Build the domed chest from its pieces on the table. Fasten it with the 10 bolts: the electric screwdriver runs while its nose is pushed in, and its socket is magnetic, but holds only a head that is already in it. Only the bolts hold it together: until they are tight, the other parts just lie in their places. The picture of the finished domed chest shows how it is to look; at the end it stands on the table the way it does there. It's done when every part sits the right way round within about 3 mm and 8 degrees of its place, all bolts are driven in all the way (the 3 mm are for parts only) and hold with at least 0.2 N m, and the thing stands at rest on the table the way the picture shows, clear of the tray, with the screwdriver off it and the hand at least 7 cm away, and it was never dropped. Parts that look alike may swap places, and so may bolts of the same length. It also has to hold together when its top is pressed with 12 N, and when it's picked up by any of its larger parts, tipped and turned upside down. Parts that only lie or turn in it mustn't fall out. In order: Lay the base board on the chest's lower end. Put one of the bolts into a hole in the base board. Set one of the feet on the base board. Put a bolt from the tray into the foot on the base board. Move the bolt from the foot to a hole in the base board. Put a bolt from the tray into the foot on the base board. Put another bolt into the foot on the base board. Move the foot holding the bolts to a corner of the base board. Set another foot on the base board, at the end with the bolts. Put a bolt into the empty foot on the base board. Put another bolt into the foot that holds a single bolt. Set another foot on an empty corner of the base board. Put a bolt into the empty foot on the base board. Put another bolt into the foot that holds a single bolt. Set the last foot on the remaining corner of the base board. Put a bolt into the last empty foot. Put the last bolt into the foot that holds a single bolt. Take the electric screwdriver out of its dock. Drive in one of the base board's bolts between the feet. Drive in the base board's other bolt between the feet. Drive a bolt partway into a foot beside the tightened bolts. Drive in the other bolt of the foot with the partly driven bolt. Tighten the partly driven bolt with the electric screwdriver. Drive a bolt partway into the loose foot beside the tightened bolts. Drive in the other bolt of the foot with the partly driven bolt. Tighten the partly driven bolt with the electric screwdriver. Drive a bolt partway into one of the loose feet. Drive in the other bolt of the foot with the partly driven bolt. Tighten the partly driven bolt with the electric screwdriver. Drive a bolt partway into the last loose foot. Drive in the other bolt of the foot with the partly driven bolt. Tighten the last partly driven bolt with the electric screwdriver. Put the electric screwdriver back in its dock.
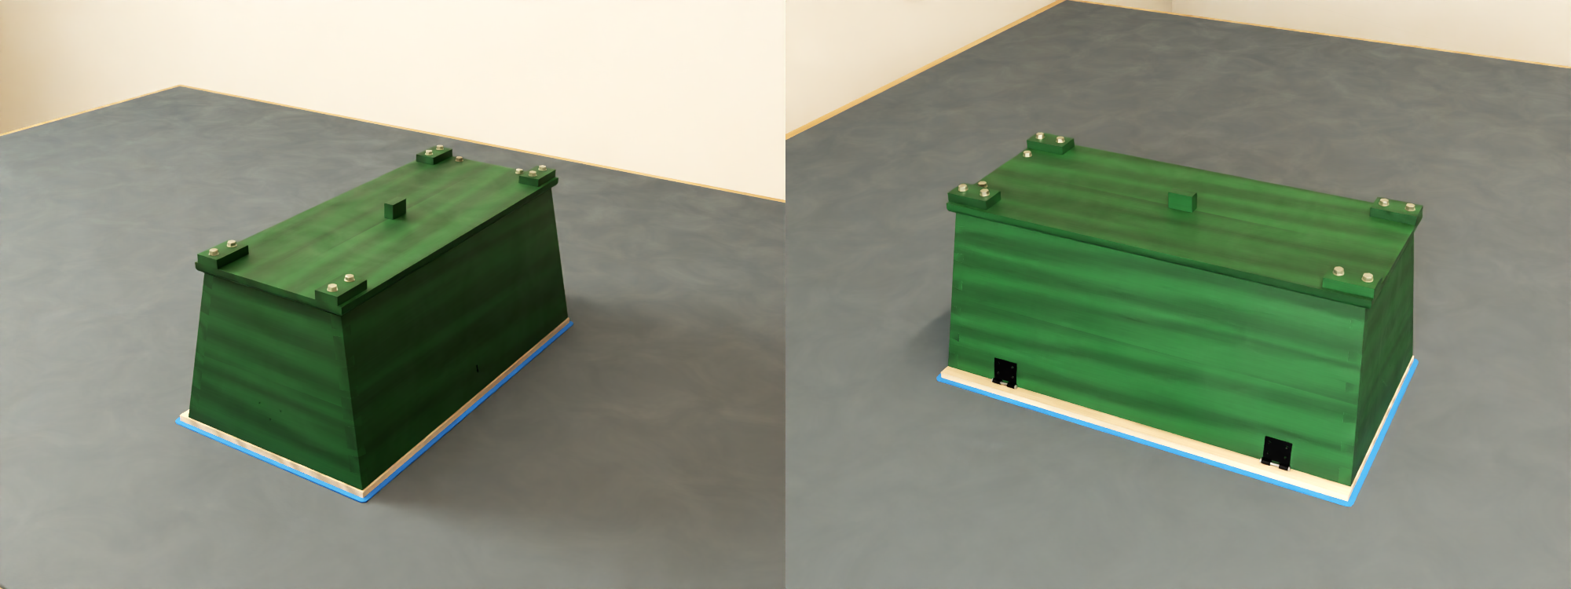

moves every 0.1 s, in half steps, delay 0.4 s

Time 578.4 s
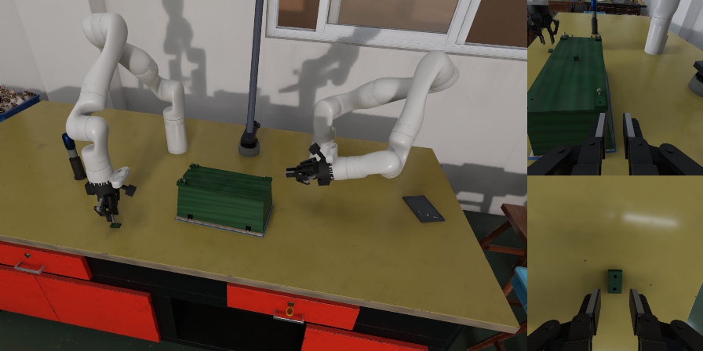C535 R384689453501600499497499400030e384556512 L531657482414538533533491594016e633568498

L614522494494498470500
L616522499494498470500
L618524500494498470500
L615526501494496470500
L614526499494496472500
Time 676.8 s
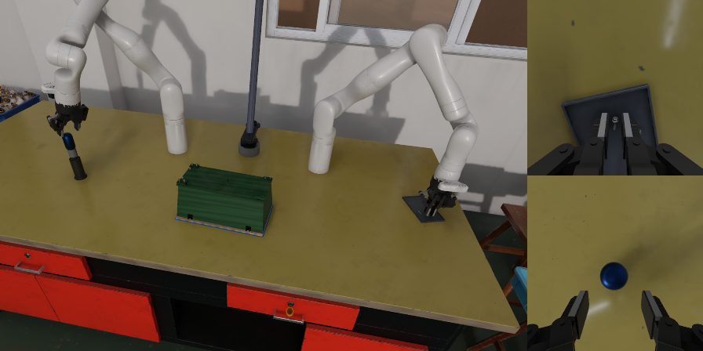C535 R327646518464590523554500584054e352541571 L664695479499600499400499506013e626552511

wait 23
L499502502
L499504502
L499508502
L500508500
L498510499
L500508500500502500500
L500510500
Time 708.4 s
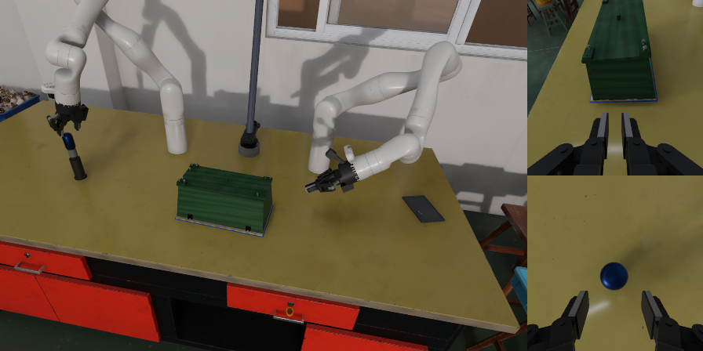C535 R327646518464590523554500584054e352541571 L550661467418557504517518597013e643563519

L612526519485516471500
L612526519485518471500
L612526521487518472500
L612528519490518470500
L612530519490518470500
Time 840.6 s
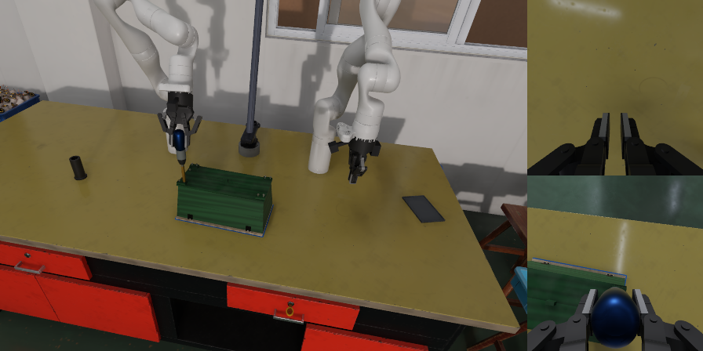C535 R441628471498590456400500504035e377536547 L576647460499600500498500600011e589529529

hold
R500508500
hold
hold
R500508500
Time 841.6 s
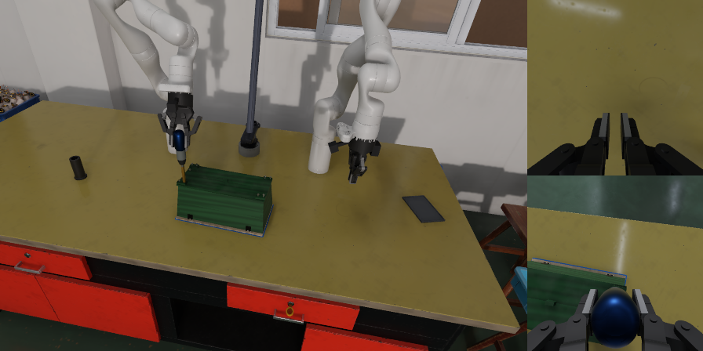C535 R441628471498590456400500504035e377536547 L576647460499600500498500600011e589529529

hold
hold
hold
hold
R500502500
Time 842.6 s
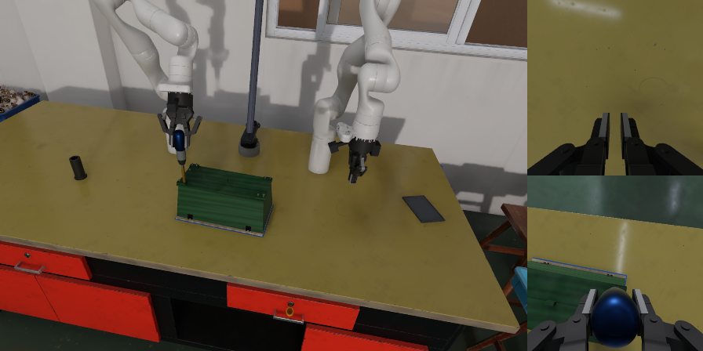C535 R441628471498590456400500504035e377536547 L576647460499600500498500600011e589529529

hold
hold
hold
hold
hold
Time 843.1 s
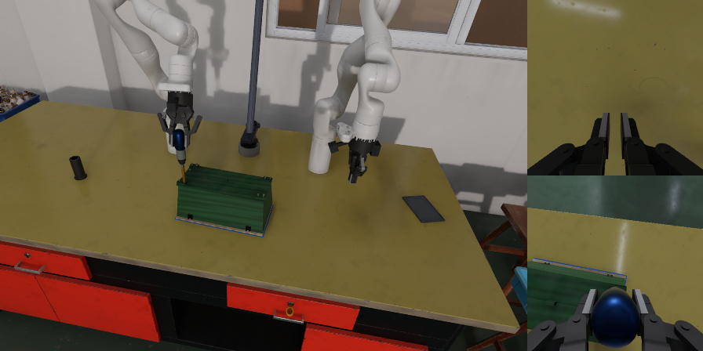C535 R441627471498590456400500504035e377535547 L576647460499600500498500600011e589529529

hold
hold
hold
hold
hold
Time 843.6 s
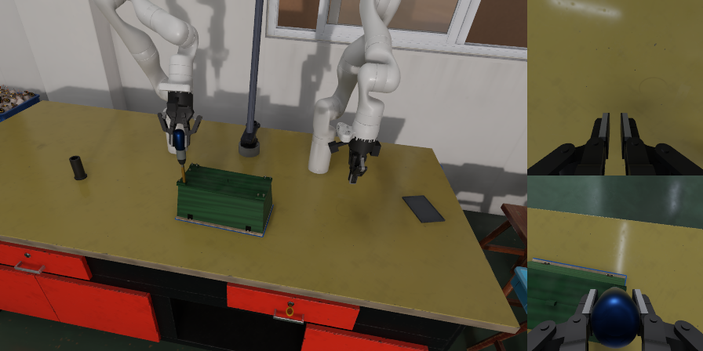C535 R441627471498590456400500504035e378535547 L576647460499600500498500600011e589529529

R500496500
R498480499
R494464500
R481460504
R472474506502500501500
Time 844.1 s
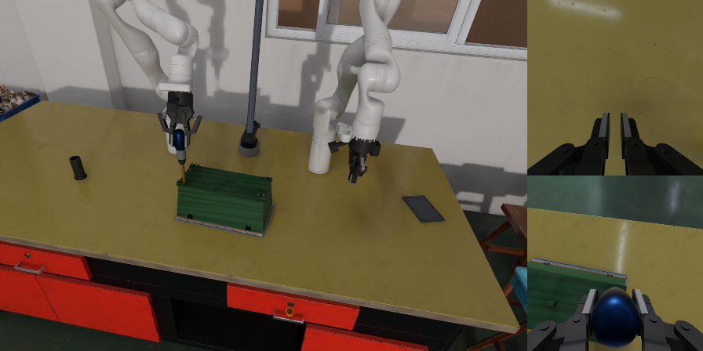C535 R441627471498590456400499504035e378535547 L576647460499600500498500600011e589529529

R480488503
hold
hold
L500500500
hold
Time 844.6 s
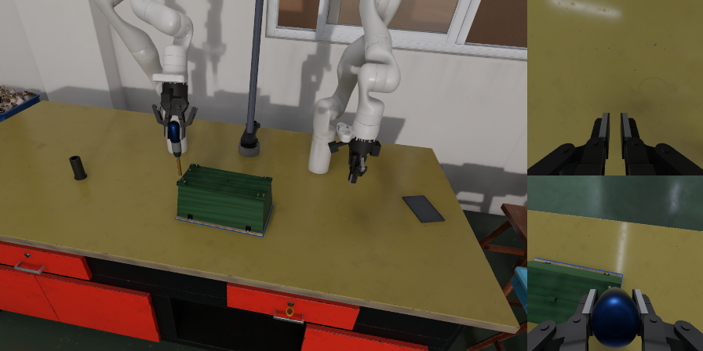C535 R437621472499590456400500503035e375535552 L576647460499600500498500600011e589529529

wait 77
R498504499
R498514499
R497520501
R500518500
R500512500
R500506500
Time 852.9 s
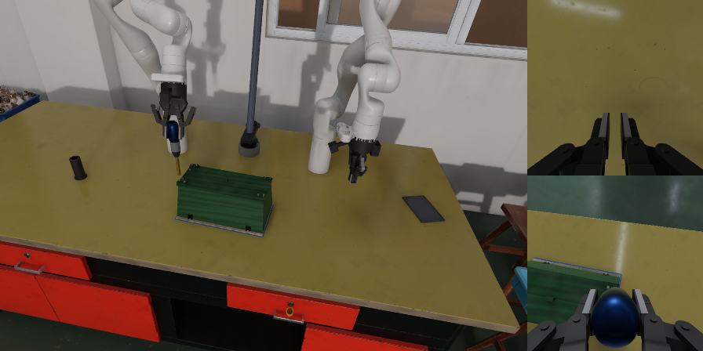C535 R437621472498590457400500504035e374535552 L576647460499600500498500600011e589529529

hold
R499502502
hold
hold
R500500500
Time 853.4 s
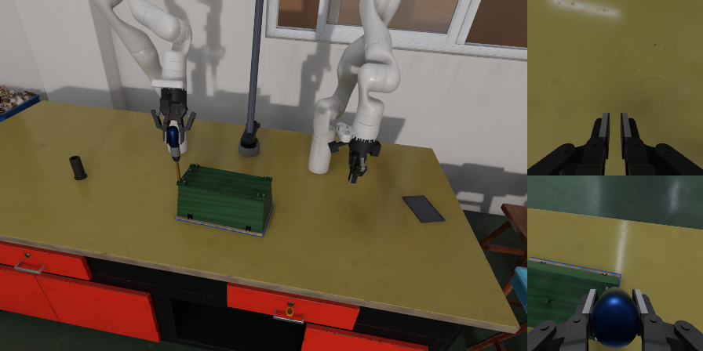C535 R436625472498590457400500504035e374535551 L576647460499600500498500600011e589529529

hold
R500502500
R500502500
R502502501
hold
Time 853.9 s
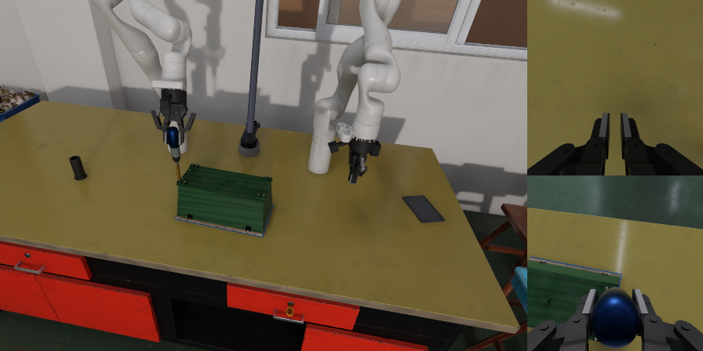C535 R436626472498590457400500504035e374535551 L576647460499600500498500600011e589529529

hold
hold
hold
hold
hold
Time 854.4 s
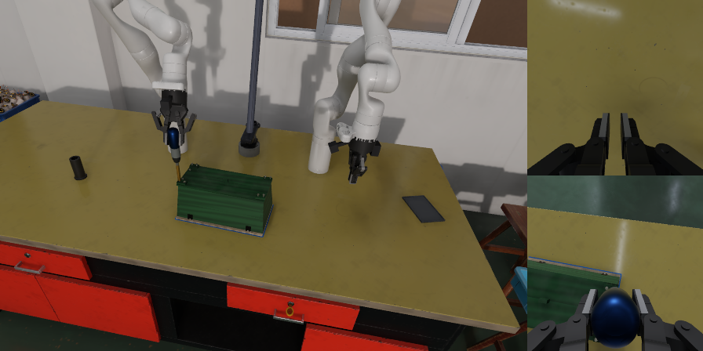C535 R436627472498590457400500504035e374535550 L576647460499600500498500600011e589529529

hold
hold
hold
hold
hold
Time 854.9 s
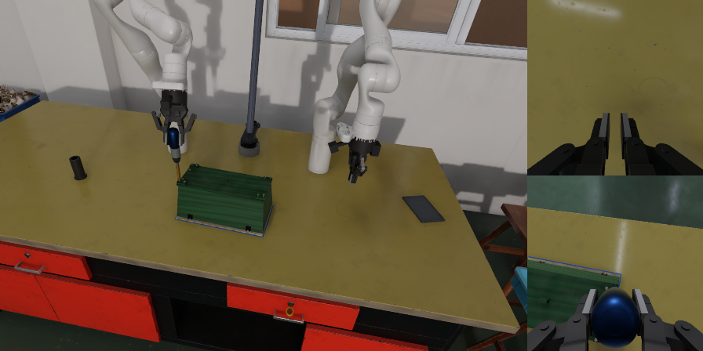C535 R436627472498590457400500504035e374535550 L576647460499600500498500600011e589529529

hold
hold
R500500500
R500502500
R501506503
R499510502
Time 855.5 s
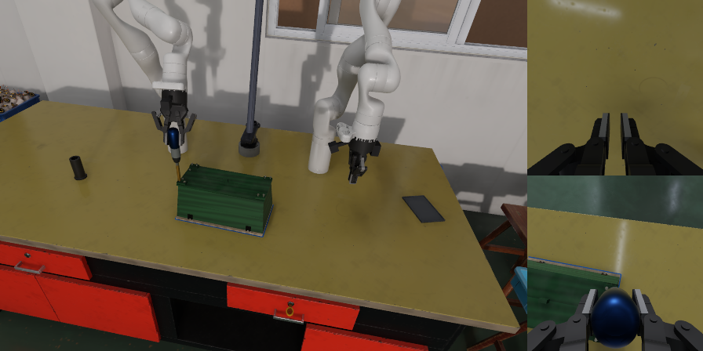C535 R436627472498590457400500504035e374535550 L576647460499600500498500600011e589529529

R499510502
R500510500
hold
hold
R497508501
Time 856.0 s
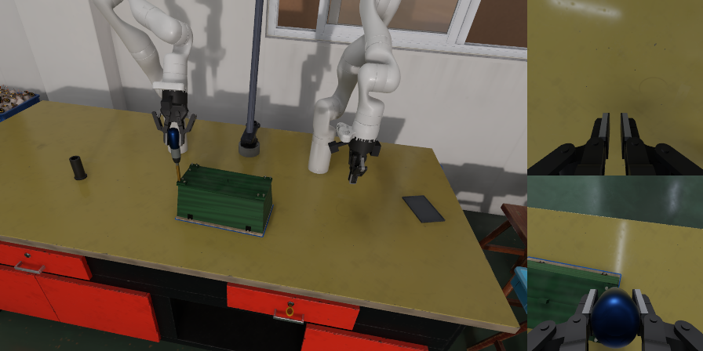C535 R436627472498590456400499504035e375535550 L576647460499600500498500600011e589529529

hold
hold
hold
R499508502
hold
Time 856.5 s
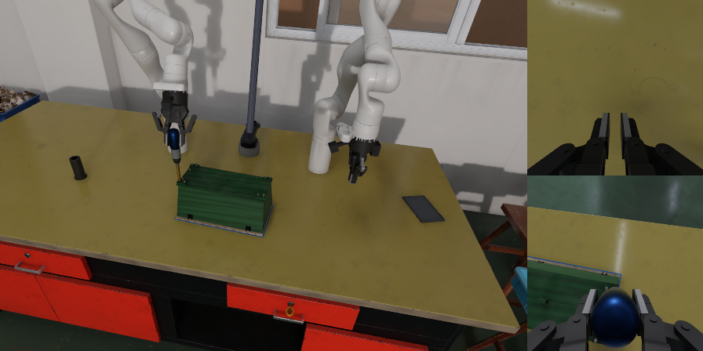C535 R436627472498590456400499503035e375535550 L576647460499600500498500600011e589529529

hold
R499508502
hold
hold
R500508500
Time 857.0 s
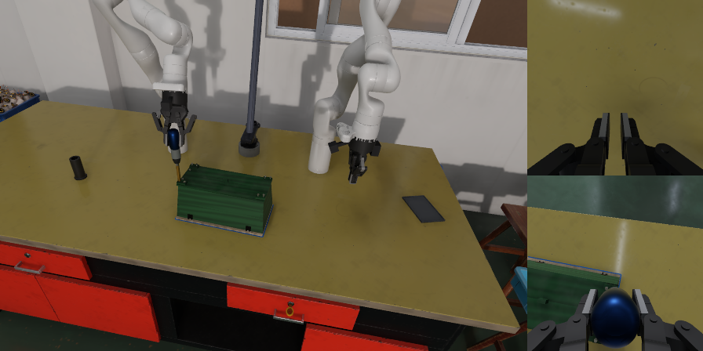C535 R436628472498590456400500504035e375535550 L576647460499600500498500600011e589529529

hold
hold
R499508502
R499508502
hold
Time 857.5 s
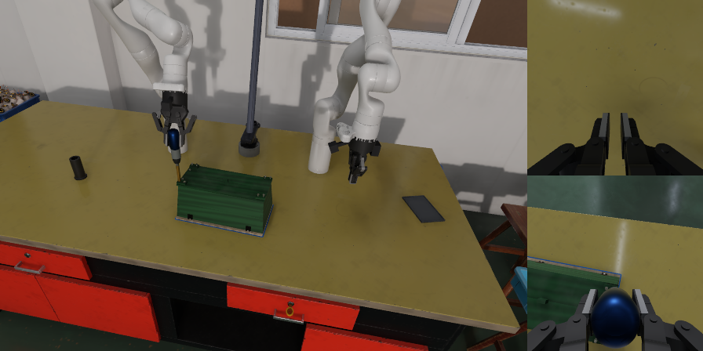C535 R436628472498590456400499504035e375535550 L576647460499600500498500600011e589529529

R499508502
hold
hold
R499508502
R499510502
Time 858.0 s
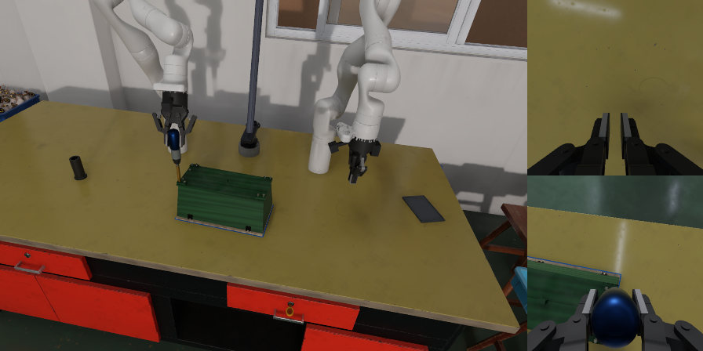C535 R436628472498590456400499503035e375535550 L576647460499600500498500600011e589529529

hold
hold
hold
hold
hold
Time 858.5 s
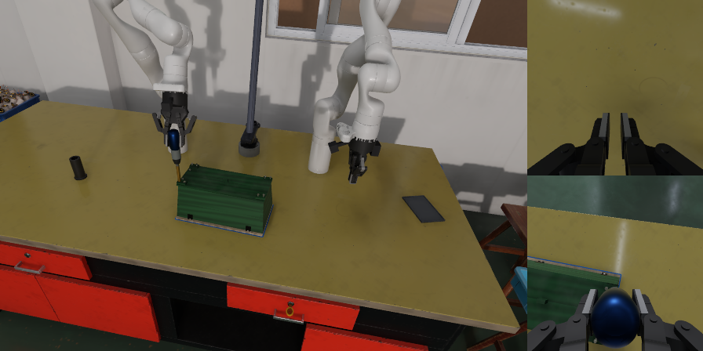C535 R436628472498590456400499503035e375535550 L576647460499600500498500600011e589529529

R497506501
R497502501
R497498501
R499500502
hold
R499502502
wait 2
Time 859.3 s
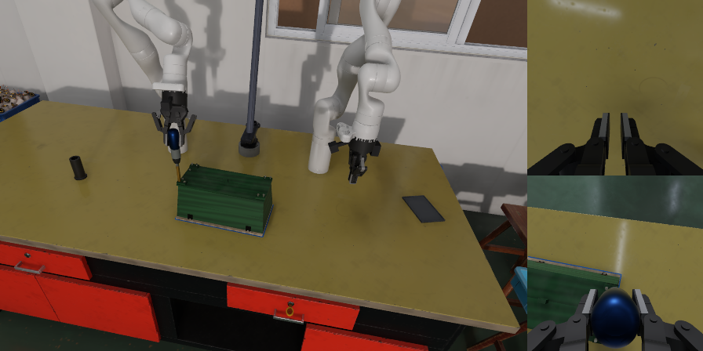C535 R436627472498590456400500504035e374535550 L576647460499600500498500600011e589529529

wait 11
R499496502
R500478504
R505464521
R513458554
R516470581e508480563
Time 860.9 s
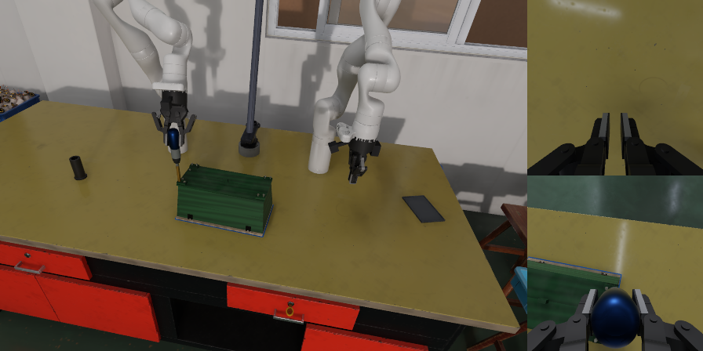C535 R436627472498590456400500504035e374535551 L576647460499600500498500600011e589529529

R522482594
R520490587
R519496569
R511498545
R505500519
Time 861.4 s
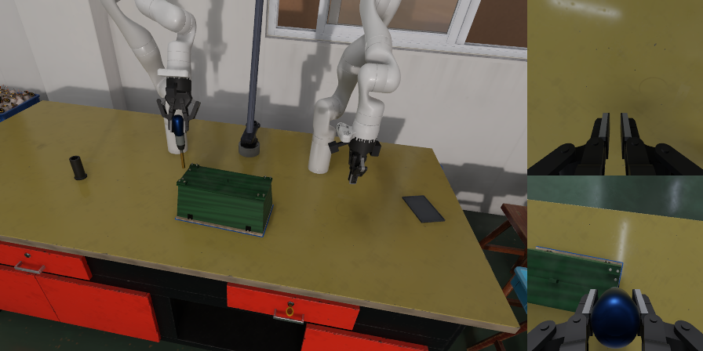C535 R439620488499590456400500503035e375532563 L576647460499600500498500600011e589529529

hold
hold
R503498499
hold
R500500500
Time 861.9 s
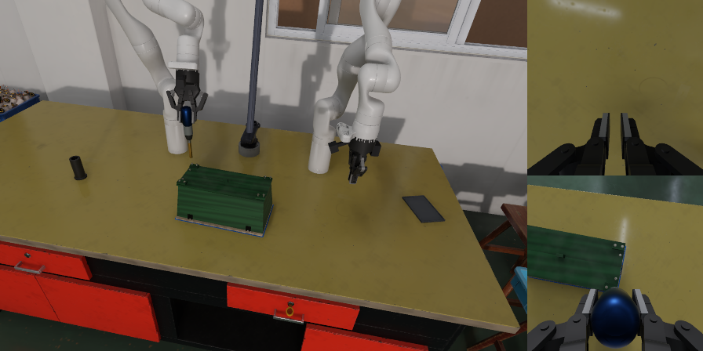C535 R442620498498590457400500504035e375531568 L576647460499600500498500600011e589529529

R500500500
hold
hold
hold
hold
hold
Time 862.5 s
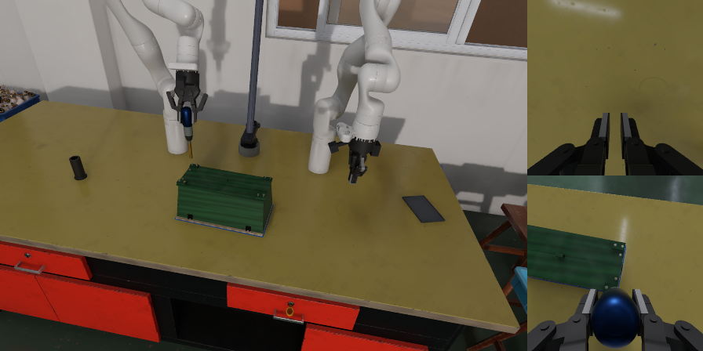C535 R442620498498590457400500504035e375531568 L576647460499600500498500600011e589529529

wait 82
R500504500
R502512501
R502518501
R503518499
R503514499
R502506501
R500502500
R500502500
